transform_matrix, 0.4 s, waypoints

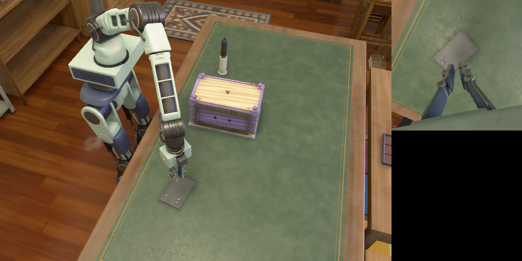R 452 -361 885, 0 1 -100, 61 79 1, 14. Base. Camera 738 -1001 2000, -20 60 -77, 95 31 -1
matrix: -0.795 0.607 0.005 0.452 0.607 0.795 0.007 -0.361 0.000 0.008 -1.000 0.885; gripper: 0.014
base: 0.000 0.000 0.000

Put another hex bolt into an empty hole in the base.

matrix: -0.720 0.694 -0.003 0.460 0.694 0.720 -0.003 -0.387 0.000 -0.005 -1.000 0.813
